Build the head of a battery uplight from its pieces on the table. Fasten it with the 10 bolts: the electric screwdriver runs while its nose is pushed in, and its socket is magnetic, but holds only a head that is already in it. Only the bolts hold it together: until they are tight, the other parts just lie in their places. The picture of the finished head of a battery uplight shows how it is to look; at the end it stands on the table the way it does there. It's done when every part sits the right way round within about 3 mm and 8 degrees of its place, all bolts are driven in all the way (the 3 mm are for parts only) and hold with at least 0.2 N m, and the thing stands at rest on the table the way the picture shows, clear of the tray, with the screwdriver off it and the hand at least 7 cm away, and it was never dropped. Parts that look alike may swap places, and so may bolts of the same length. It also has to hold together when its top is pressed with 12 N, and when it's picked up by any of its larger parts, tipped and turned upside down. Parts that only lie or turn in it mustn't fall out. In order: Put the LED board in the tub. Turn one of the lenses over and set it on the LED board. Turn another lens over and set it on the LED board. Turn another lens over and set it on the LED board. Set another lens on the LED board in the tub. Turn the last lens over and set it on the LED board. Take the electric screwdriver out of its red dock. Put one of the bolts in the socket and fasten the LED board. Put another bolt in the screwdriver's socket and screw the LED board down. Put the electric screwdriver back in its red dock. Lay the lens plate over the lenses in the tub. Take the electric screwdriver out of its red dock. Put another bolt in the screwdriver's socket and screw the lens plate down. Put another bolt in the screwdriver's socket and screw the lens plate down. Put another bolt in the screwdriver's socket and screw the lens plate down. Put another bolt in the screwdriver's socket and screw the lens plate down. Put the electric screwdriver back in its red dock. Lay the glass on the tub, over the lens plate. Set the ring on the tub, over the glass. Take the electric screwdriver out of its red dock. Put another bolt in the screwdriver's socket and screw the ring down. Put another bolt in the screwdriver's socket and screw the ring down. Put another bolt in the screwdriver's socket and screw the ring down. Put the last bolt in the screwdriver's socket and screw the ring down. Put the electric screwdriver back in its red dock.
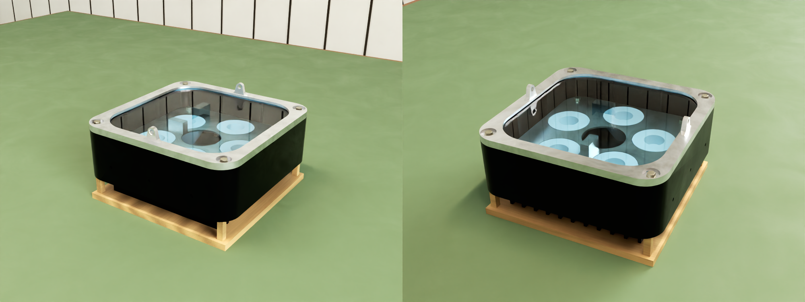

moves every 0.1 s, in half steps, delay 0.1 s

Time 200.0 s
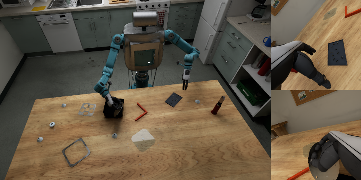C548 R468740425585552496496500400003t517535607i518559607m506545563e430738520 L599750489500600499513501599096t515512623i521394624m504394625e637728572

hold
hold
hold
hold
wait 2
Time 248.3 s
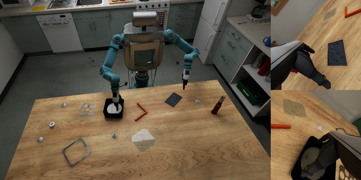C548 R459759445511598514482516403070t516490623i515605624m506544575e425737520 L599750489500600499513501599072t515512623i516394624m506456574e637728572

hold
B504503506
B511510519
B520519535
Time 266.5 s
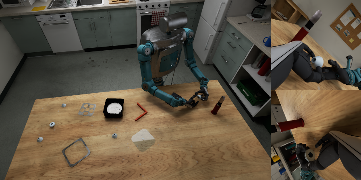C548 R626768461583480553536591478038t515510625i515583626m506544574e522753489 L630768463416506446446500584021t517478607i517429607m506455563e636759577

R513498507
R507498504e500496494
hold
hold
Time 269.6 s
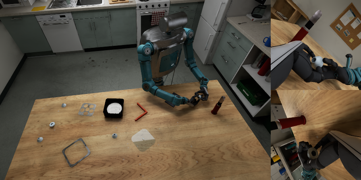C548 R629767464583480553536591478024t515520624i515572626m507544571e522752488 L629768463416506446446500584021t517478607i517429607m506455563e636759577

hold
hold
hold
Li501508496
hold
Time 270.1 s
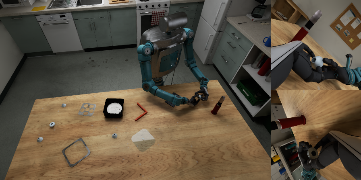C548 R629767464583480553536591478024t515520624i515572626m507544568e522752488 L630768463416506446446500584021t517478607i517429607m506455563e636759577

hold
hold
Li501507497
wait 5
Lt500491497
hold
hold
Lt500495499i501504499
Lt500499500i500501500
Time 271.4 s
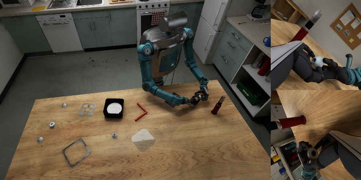C548 R629767464583480553536591478024t515520624i515572626m507544568e522752488 L630768463416506446446500584021t517478607i517430606m506455563e636759577

Lt500501500i500499500
Lt500502500i500498500
Lt500503500i500497500
Lt499503500i499497500
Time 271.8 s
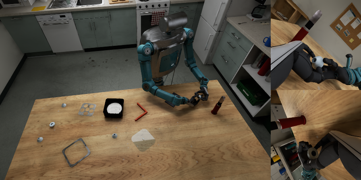C548 R629767464583480553536591478024t515519624i515572626m507544568e522752488 L630768463416506446446500584022t517479608i517429607m506455563e636759577

Lt498507503i498492504m500501505
Lt498508506i498491508m500502507
Lm500502507
Li500497504m500500506
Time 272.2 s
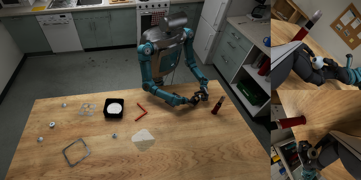C548 R629767464583480553536591478024t515519624i515572626m507544568e522752488 L630768463416506446446500584033t515486611i515420611m506457567e636759577

Li500499501m500499504
Lm500499503
hold
hold
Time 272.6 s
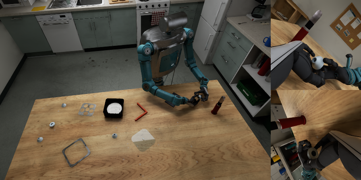C548 R629767464583480553536591478024t515519624i515572626m507544568e522752488 L630768463416506446446500584037t515489614i515417615m506456574e636759577

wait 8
L503500503
L509500506e511498507
L517498513
L529496518
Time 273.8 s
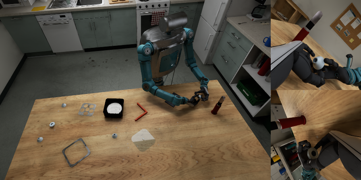C548 R629767464583480553536591478024t515519624i515572626m507544568e522752488 L631768464416506446446500584037t515489614i515417615m506456574e637759578

L532492521
L532482521
L525464517
L515442512500500498500
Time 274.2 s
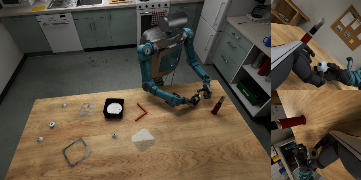C548 R629767464583480553536591478024t515519624i515572626m507544568e522752488 L638765468416506446446500584037t515489614i515417615m506456574e641758581

L517436515504502491500e561476528
L527446525512504478500
L538462539521508468500
L543474548525510459500
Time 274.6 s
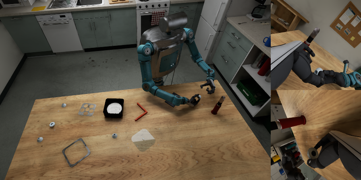C548 R629767464583480553536591478024t515519624i515572626m507544568e522752488 L643753473416519449448501585037t515489614i515417615m506456574e654753588

L546486553526510453500
L548490556527510449500
L548492556527510449500
L548490554526510449500
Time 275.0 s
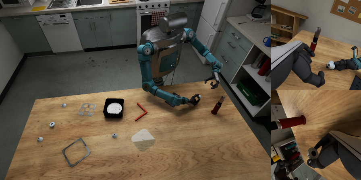C548 R629767464583480553536591478024t515519624i515572626m507544568e522752488 L653752485427557462454501589037t515489614i515417615m506456574e671739596

L548490554526510449500
L548492556524510448500
L546492555524510448500
L546494555524512446500
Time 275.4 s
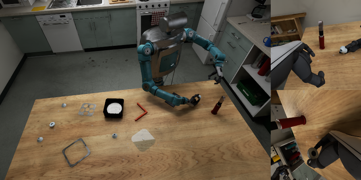C548 R629767464583480553536591478024t515519624i515572626m507544568e522752488 L665751497453586479461501592037t515489614i515417615m506456574e680726601

L544496553522510448500
L540496552519510449500
L532498545515508456500
L523500531512506470500
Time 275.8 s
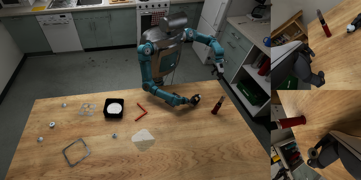C548 R629767464583480553536591478024t515519624i515572626m507544568e522752488 L675751509489599495468501595037t515489614i515417615m506456574e684717606

L514500516506504483500
L507500506502502492500
hold
hold
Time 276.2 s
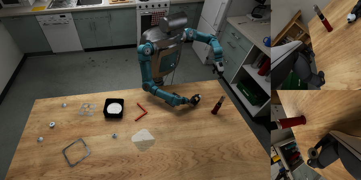C548 R629767464583480553536591478024t515519624i515572626m507544568e522752488 L679751513501600499470502596037t515489614i515417615m506456574e684714608

L498500500
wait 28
R500496500
R500488500
R500476500
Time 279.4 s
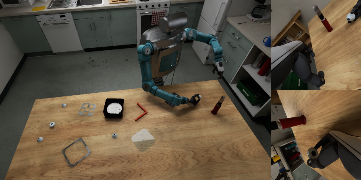C548 R629767464583480553536591478024t515519624i515572626m507544568e522752488 L678751513501600499470501596037t515489614i515417615m506456574e684714608

R500464500
R500460498
R500466500
R500478500
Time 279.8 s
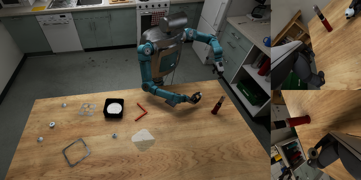C548 R629759463583480552536591478024t515519624i515572626m507544568e521752486 L678751513501600499470501596037t515489614i515417615m506456574e684714608

hold
R500498500
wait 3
B499500499
B495497491
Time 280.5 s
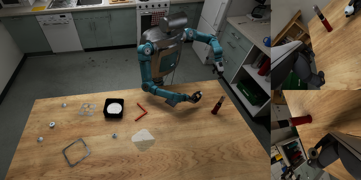C548 R629757464583480553536591478024t515519624i515572626m507544568e521751486 L678751513501600499470501596037t515489614i515417615m506456574e684714608

B488492478
B480488462
B472484449
B466481439
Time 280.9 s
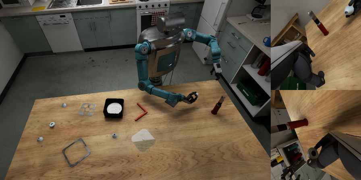C548 R617758461586480547535591476024t515519624i515572626m507544568e510751491 L669751507500600499477501597037t515489614i515417615m506456574e681714602

B463480434
B463480433
B464480435
B468482441
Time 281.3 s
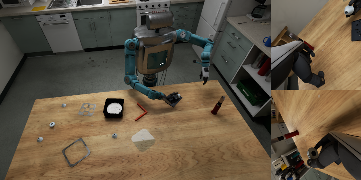C548 R577757461594480529529591469024t515519624i515572626m507544568e478751511 L637751495500600499497501600037t515489614i515417615m506456574e668714585

B474485451
B481489464
B489494480
hold
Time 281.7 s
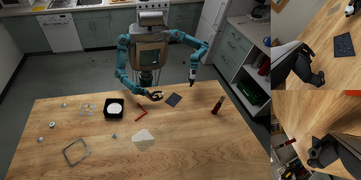C548 R546757466597480514524591465024t515519624i515572626m507544568e457751530 L611751490500600499512501599037t515489614i515417615m506456574e656714574

hold
hold
hold
hold
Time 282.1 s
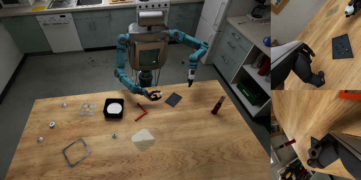C548 R545757466597480513524591465024t515519624i515572626m507544568e456751532 L610751490500600499513501599037t515489614i515417615m506456574e655714574

hold
hold
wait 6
R496500499498498500500
R485500496494494500500
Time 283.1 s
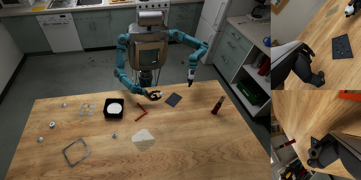C548 R545757466597480513524591465024t515519624i515572626m507544568e456751532 L610751490500600499513501599037t515489614i515417615m506456574e655714574

R469498492487488501500
R446498486479480503500
R427496479472474505500
R419494477467470506500
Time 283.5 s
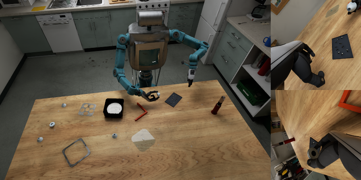C548 R538757465596483524526587459024t515519624i515572626m507544568e453749529 L610751490500600499513501599037t515489614i515417615m506456574e655714574

R417494479465470508500
R419494479464472511500
R418494481464474513500
R418494483463474515500
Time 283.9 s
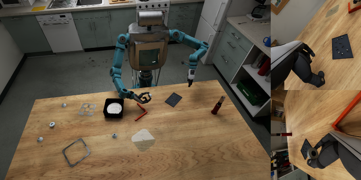C548 R520757461589498546531577444024t515519624i515572626m507544568e446742522 L610751490500600499513501599037t515489614i515417615m506456574e655714574

R418494483463476517500
R418494481462478519500
R418494481463480522500
R418492481463482524500
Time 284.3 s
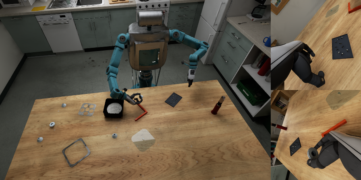C548 R501757458578524558534563430024t515519624i515572626m507544568e440734518 L610751490500600499513501599037t515489614i515417615m506456574e655714574

R420490482461482523500
R420490482461484525500
R420492483462486527500
R422494484461490529500
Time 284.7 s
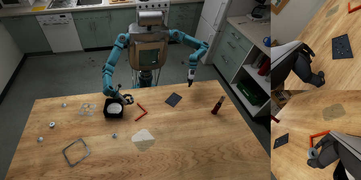C548 R482756454563553556533547418024t515519624i515572626m507544568e432728517 L610751490500600499513501599037t515489614i515417615m506456574e655714574

R423496484461492531500
R422496488463492532500
R422494488463494532500
R422494488462498534500
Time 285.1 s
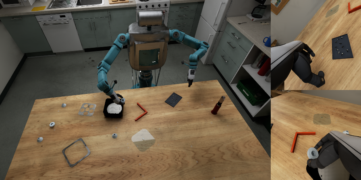C548 R464756450544580541530529409024t515519624i515572626m507544568e422724521 L610751490500600499513501599037t515489614i515417615m506456574e655714574

R422494490464500534500e448480542
R421496492464502534500
R427502494466502535500
R441512495472504528500
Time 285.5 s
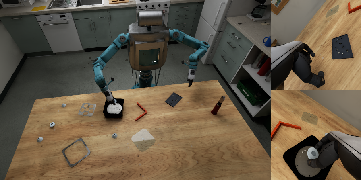C548 R446756447520597516525511404024t515519624i515572626m507544568e412720530 L610751490500600499513502599037t515489614i515417615m506456574e655714574

R458524493480504520500
R476536496489502510500
R492540498497500503500
R498532500
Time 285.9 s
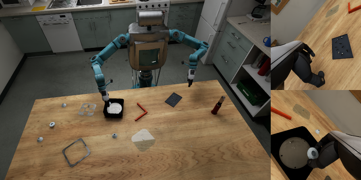C548 R436761446505600501523500403024t515519624i515572626m507544568e407720537 L610751490500600499513501599037t515489614i515417615m506456574e655714574

R500520500
R502510500
R502504500
hold
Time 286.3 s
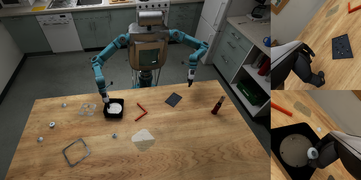C548 R436765446504600501523500403024t515519624i515572626m507544568e408722537 L610751490500600499513501599037t515489614i515417615m506456574e655714574

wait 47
Rt501504500
R500504500
R500508500
R500516500i500496499
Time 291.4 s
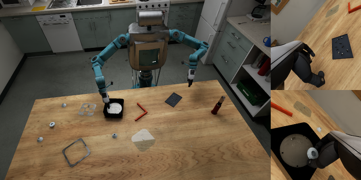C548 R436766446504600501523500403024t515519625i515571626m507544568e408722537 L610751490500600499513501599037t515489614i515417615m506456574e655714574

R499520498t500504499m500500501
R499518498501500502500
R500514500
R500508500
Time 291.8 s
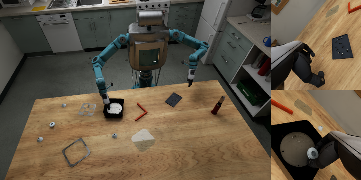C548 R436770445504600502523501403024t515519624i515571625m507544569e409723537 L610751490500600499513501599037t515489614i515417615m506456574e655714574

R500504500
R500502500m500500501
hold
hold
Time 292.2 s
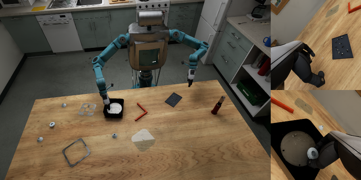C548 R436771446503600502523501403024t515519624i515571625m507544569e409724537 L610751490500600499513501599037t515489614i515417615m506456574e655714574

hold
hold
hold
Rt499504500
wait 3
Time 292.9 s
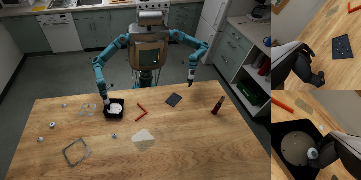C548 R436771446503600502523501403024t514518625i515571625m507544570e409724537 L610751490500600499513501599037t515489614i515417615m506456574e655714574

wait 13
Ri501497500
hold
Rt501504500
hold
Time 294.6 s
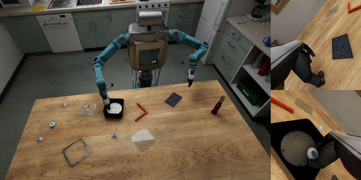C548 R436771446503600502523501403024t514519625i515572626m507544570e409724537 L610751490500600499513501599037t515489614i515417615m506456574e655714574

Rt501504499
hold
hold
hold
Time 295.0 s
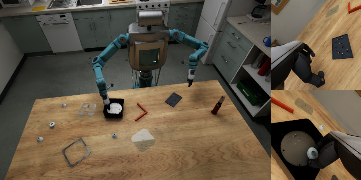C548 R436771446503600502523501403024t515519624i515572626m507544570e409724537 L610751490500600499513501599037t515489614i515417615m506456574e655714574

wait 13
Rt500502500i500497500
Rt500501500i500499500
Rt500499500i500501500
Rt500499500
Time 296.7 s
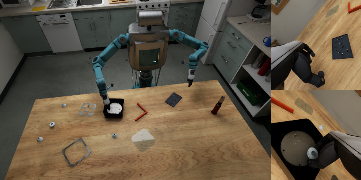C548 R436771446503600502523501403025t515519624i515572626m507544570e409724537 L610751490500600499513501599037t515489614i515417615m506456574e655714574

Rt500498500i500502500
Rt500497500i500503500
Rt500495500i500506500m500500501
Rt500498500m500500502
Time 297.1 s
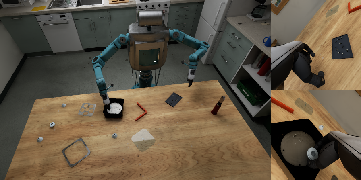C548 R436771446503600502523501403028t515517624i515575626m507544570e409724537 L610751490500600499513501599037t515489614i515417615m506456574e655714574

Rm500500503
hold
Ri500500499m500500502
hold
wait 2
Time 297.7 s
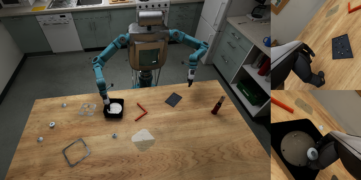C548 R436771446503600502523501403032t515515624i515579625m507544574e409724537 L610751490500600499513501599037t515489614i515417615m506456574e655714574

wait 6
R500498500
R500494500
R498486500
R500472500
R500456500
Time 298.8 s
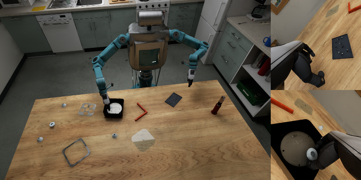C548 R436769446503600502523501403032t515515624i515579625m507544574e409723537 L610751490500600499513501599037t515489614i515417615m506456574e655714574

R500442500
R500442502
R502454500
R500472500
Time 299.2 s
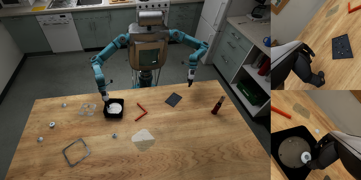C548 R436758446503600501523501403032t515515624i515579625m507544574e407719536 L610751490500600499513501599037t515489614i515417615m506456574e655714574

hold
R500498500
hold
hold
hold
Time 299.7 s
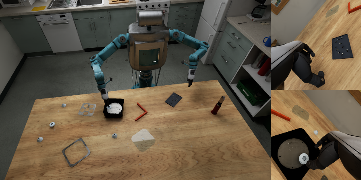C548 R436755446503600502523501403032t515515624i515579625m507544574e407718535 L610751490500600499513501599037t515489614i515417615m506456574e655714574

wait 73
Rt501499500i500502501
Rt500492501i499510501
Rt500482501i500518501
Rt500477499i500519499
Rt501482497i501515497
